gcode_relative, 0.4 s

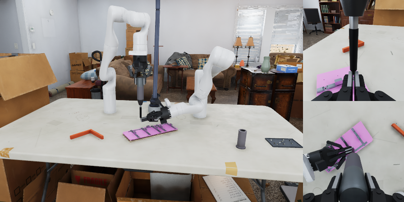R 417 -30 316, -1 -1 -100, -1 -100 1, 37. L 410 -8 91, 24 -94 -25, -97 -25 1, 2. Camera 1583 190 542, -95 -13 -28, -13 99 0

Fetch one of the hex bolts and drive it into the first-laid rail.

T1 G91 G1 X-0.5 Y1.2 Z0.1 A0.1 B0.0 C18.2 S0.0
T2 G91 G1 X0.0 Y0.0 Z0.0 A0.0 B0.0 C0.0 S0.8
